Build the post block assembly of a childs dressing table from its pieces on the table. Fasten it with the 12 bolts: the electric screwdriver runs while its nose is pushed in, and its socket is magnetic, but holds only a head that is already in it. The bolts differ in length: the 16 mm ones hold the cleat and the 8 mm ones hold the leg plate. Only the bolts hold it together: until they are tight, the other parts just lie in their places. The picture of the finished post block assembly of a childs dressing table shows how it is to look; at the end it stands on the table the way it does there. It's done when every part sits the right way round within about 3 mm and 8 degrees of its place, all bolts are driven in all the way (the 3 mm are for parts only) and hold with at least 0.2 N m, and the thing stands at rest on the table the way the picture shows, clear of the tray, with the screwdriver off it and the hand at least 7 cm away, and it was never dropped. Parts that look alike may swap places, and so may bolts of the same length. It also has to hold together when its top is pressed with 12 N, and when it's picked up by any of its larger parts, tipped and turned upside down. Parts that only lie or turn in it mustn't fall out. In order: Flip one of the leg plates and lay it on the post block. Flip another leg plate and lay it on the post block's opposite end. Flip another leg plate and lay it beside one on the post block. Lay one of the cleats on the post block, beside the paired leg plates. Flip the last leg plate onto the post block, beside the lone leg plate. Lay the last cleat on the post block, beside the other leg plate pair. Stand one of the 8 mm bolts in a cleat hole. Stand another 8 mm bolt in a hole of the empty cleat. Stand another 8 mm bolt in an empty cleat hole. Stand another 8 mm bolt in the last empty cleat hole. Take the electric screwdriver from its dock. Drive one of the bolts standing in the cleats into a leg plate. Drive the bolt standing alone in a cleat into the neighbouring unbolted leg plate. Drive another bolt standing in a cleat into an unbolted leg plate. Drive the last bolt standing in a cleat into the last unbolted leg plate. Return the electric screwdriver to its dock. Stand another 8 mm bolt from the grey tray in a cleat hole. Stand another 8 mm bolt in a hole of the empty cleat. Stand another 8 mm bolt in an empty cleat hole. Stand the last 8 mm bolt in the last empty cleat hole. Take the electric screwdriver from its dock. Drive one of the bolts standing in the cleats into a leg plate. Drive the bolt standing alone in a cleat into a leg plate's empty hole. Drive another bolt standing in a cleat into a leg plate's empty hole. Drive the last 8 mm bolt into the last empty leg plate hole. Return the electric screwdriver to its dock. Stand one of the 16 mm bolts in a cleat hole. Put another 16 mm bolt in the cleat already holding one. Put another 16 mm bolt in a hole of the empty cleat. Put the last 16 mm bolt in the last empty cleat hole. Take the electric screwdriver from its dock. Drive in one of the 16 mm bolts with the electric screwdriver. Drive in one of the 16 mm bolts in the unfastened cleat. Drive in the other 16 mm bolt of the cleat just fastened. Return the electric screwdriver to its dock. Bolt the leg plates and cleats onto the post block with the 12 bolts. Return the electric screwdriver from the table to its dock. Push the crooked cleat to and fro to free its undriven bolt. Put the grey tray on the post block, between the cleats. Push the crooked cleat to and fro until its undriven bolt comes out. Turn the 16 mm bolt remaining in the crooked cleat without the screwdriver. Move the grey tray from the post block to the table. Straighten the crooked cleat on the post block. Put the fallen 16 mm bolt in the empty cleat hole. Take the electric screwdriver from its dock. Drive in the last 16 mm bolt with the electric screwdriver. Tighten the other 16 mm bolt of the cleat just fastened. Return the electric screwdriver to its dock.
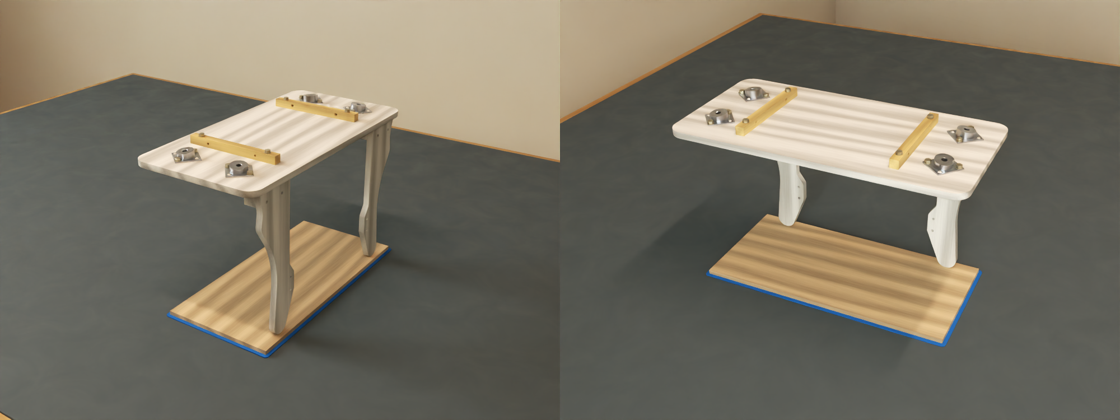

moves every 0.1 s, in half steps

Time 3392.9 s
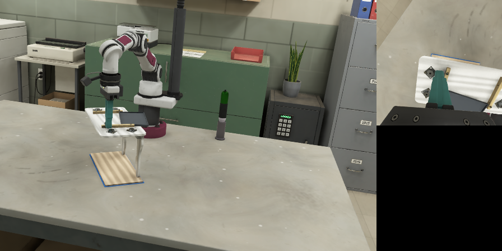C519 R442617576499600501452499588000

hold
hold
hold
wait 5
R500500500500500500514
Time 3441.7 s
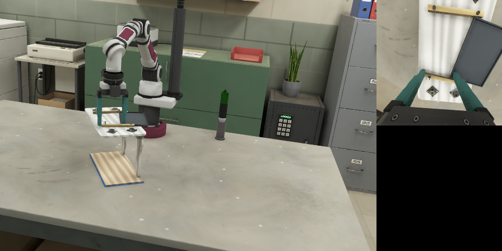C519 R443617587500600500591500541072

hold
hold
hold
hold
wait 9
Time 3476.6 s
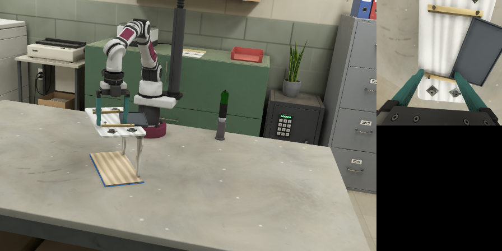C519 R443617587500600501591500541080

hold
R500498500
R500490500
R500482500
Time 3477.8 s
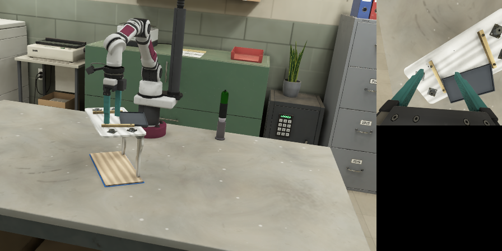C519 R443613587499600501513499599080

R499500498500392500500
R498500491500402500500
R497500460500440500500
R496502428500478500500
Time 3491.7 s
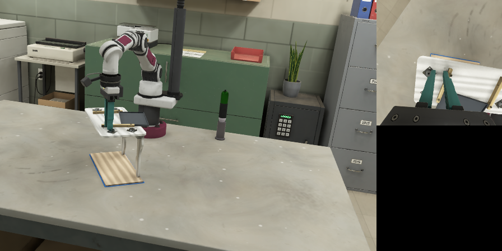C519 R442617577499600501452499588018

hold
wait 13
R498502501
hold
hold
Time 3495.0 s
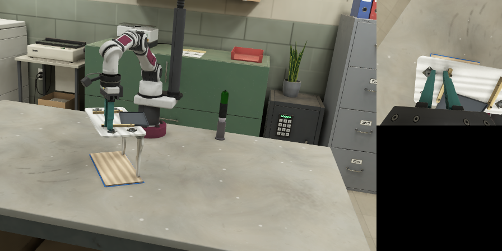C519 R442617577499600501452499588019

hold
hold
R500500500
R500492500
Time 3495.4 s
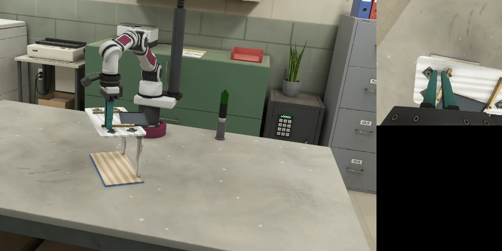C519 R442617577499600501452499588009

R500482500
R500478500
R500480500500508500500
R500490500500540500500
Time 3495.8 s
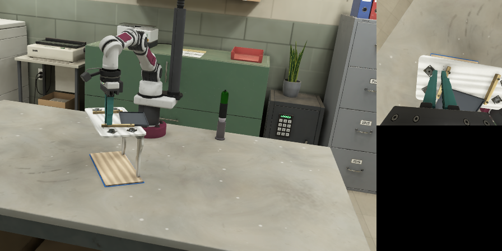C519 R442613577499600501456499590009

R500496500500572500500
R500500500500588500500
R500500500500592500500
R500500500500590500500
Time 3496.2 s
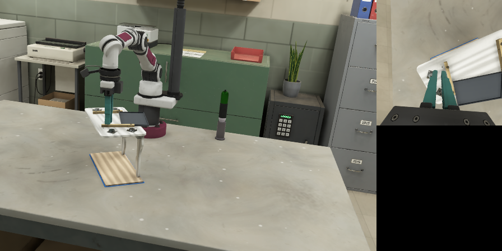C519 R442613577500600500518500598009

R500500500500590500500
R500500500502590499500
R500500500502592499500
R500500500500590500500
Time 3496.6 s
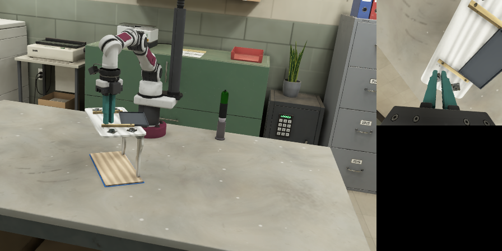C519 R442613577500600501574499567009

R501500504500582500500
R505500526500550500500
R507500547500518500500
R510498557
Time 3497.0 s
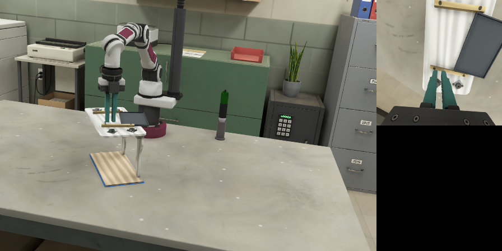C519 R443613584500600500591500541009

R508496554502500499540
R505496534503500500540
R502498513503498500540
R501500502503498500540
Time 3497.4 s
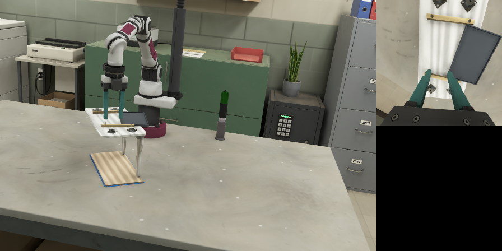C519 R444612589500600501591500542048

R500500500500500500539
R500500500
hold
hold
R500502500
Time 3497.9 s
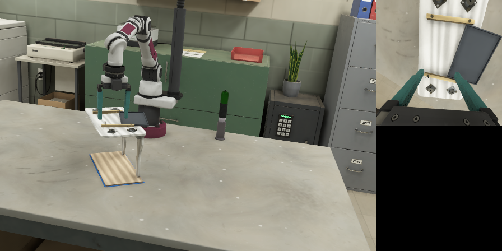C519 R444612589500600500591500541080

R498510501
R498518501
R500518500
R502514499
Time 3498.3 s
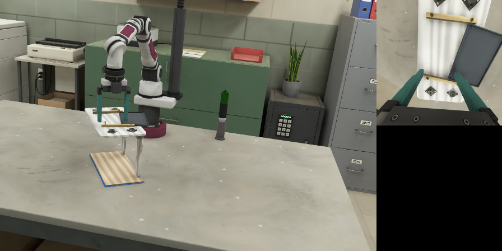C519 R444615590500600500591500541080

R502512499
R500508500
R500504500
hold
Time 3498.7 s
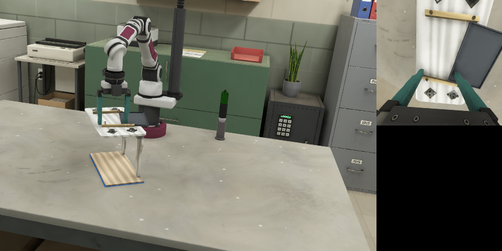C519 R444617589500600500591500541080

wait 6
R497500500
R493500498
R492500493
R497500492
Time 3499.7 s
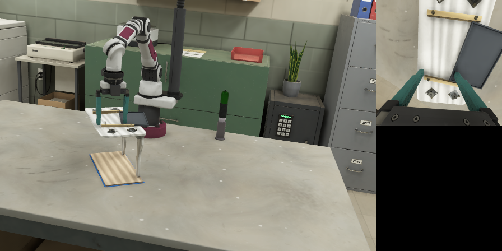C519 R443617589500600500591500541080

R501502492
R503500490
R504498492
hold
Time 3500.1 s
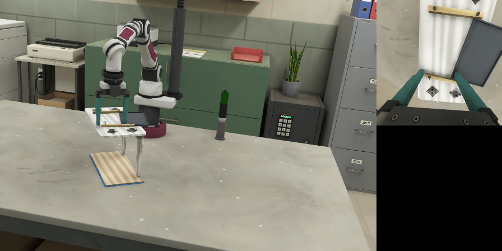C519 R443617587500600500591500541080

hold
R500502500500500500480
hold
hold
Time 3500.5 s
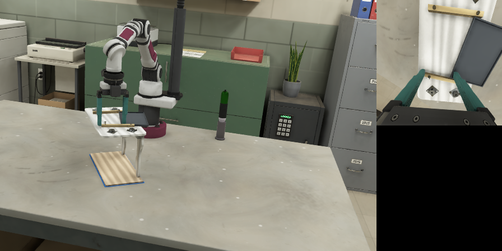C519 R443617587500600500591500541073

hold
hold
hold
hold
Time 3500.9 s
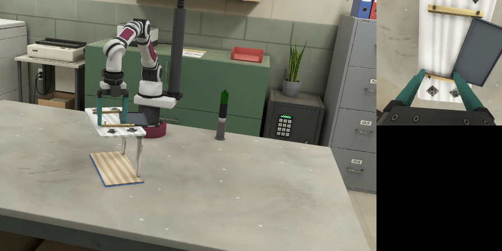C519 R443617587500600501591500541072

hold
hold
hold
hold
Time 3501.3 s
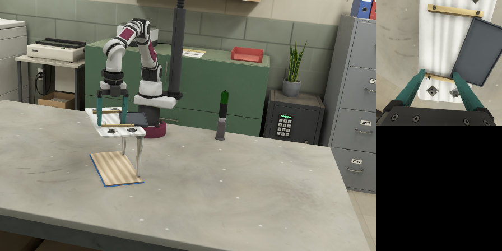C519 R443617587500600501591500541072

hold
hold
hold
hold
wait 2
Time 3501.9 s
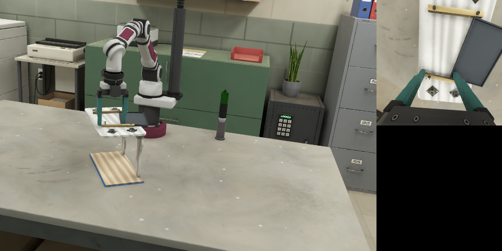C519 R443617587500600501591500541072

hold
hold
hold
hold
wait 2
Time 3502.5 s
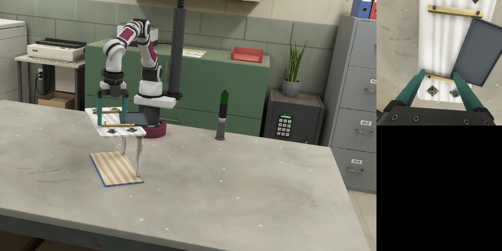C519 R443617587500600501591500541072

hold
hold
hold
hold
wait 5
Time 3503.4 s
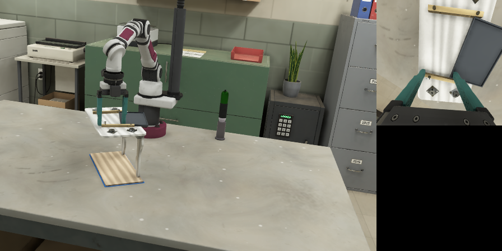C519 R443617587500600501591500541072

hold
hold
hold
hold
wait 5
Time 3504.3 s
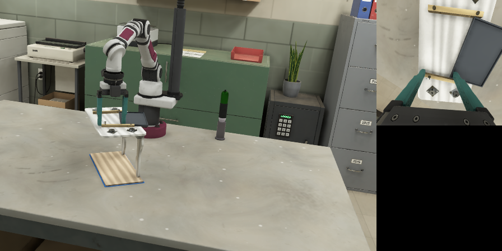C519 R443617587500600501591500541072

hold
hold
hold
hold
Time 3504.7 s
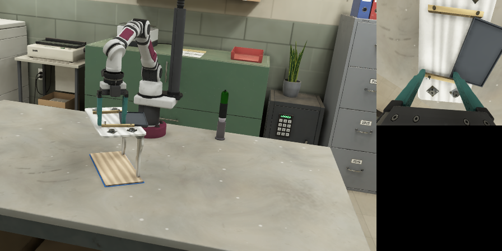C519 R443617587500600501591500541072

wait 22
R502500499500498500514
hold
hold
R500500500
hold
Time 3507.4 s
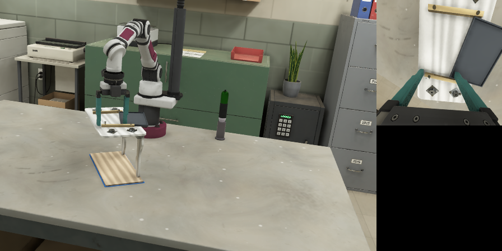C519 R443617587500600501591500542080

R500492500
R501484502
R501480502
R502480499500498500500
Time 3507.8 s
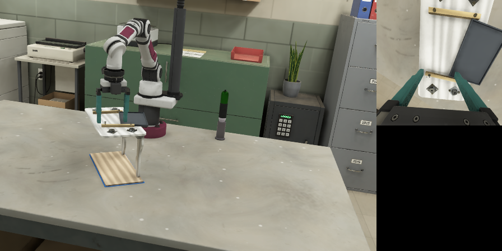C519 R443614587500600501591500542080

R502486499500466500500
R500494500500422500500
R500498500500398500500
R500500500500392500500
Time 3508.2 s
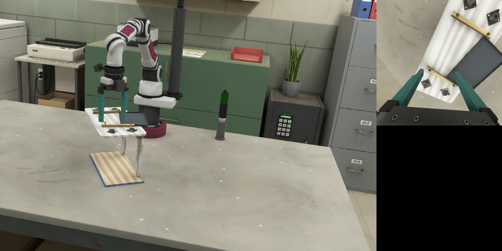C519 R444612587500600501563500578080

R500502500500392500500
R498502501500392500500
R497500500500392500500
R499498498500394500500
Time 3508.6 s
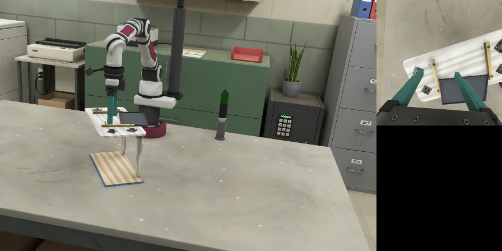C519 R443613587499600501489499599080

R498500481500428500500
R496500461500468500500
R496500448
R498498447
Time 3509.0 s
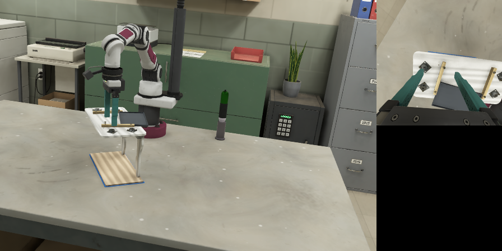C519 R443612580499600502457498590080

R498500464
R498502484
R499508496
R500516497
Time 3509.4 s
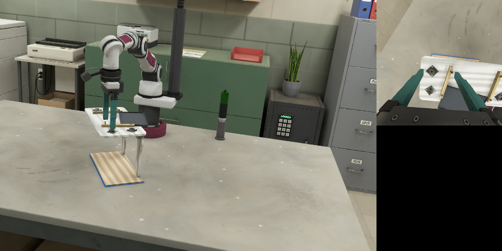C519 R443613575499600501457499590080

R499520498
R500518500
R500514500
R500510500
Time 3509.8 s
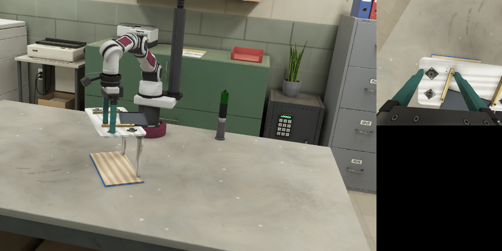C519 R443617575499600501457499590080

R500506500
hold
hold
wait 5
R500500500500500500492
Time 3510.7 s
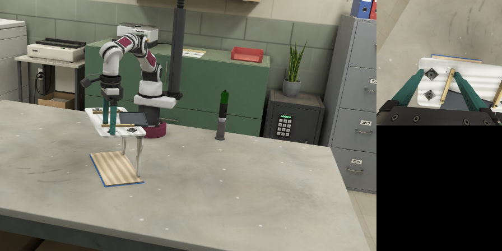C519 R443618575499600501457499591080

hold
hold
hold
R500500500500500500481
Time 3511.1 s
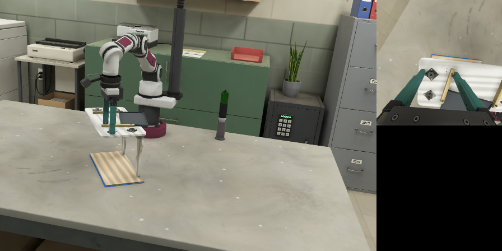C519 R443618575499600501458499591073

R502500499
R502500499
R500502500
R500500500
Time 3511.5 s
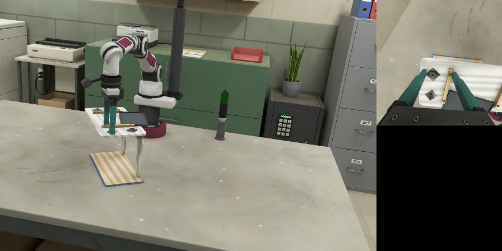C519 R443618575499600501458499591066

R500500497
hold
hold
hold
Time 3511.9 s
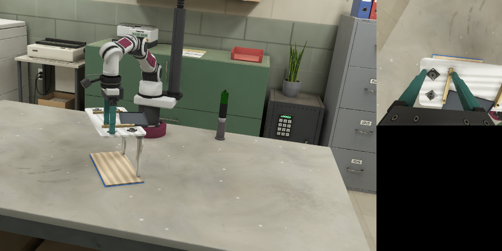C519 R443618575500600501459499591065

hold
hold
hold
hold
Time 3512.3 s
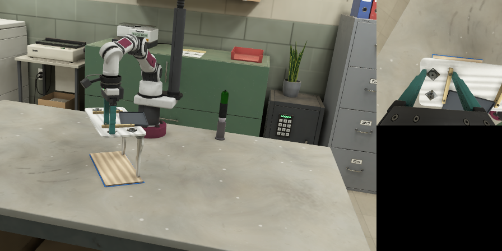C519 R443618575500600501459499591065

hold
hold
hold
hold
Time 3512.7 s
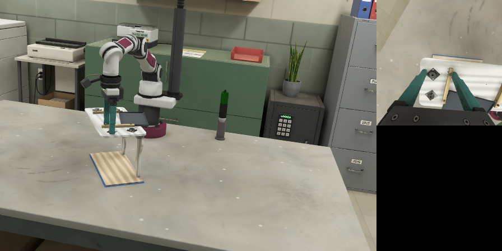C519 R443618575500600501459499591065

R500500497498498501514
R500500497498498501511
hold
hold
